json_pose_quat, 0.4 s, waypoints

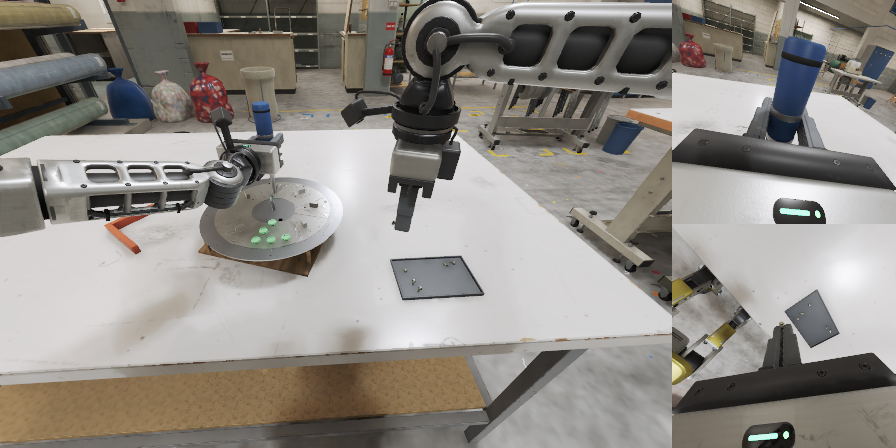R 415 -122 168, 0 0 -100, 93 -37 0, 2. L 713 98 181, 97 -26 0, -26 -97 0, 34. Base. Head -4 38. Camera 126 -6 394, 78 -6 -62, -7 -100 0
{"right": {"position": [0.415, -0.122, 0.168], "rotation": [0.001, -0.828, -0.561, 0.000], "gripper": 0.002}, "left": {"position": [0.713, 0.098, 0.181], "rotation": [0.092, 0.702, -0.090, 0.701], "gripper": 0.034}, "base": [0.000, 0.000, 0.000], "head": [-0.072, 0.665]}

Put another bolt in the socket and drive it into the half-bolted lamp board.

{"right": {"rotation": [0.002, -0.828, -0.561, 0.000], "gripper": 0.000}, "left": {"position": [0.713, 0.098, 0.175], "rotation": [0.092, 0.703, -0.090, 0.700], "gripper": 0.000}}
